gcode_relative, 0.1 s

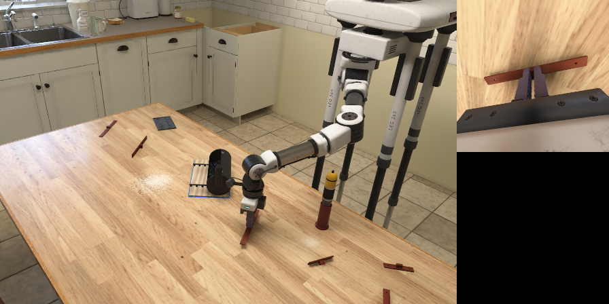R 881 78 34, 0 0 -100, -86 -50 0, 7. Base. Camera 1633 766 891, -59 -64 -50, -75 66 4

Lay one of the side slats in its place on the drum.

G91 G1 X0.3 Y-0.6 Z23.1 A0.0 B0.0 C0.0 S4.6
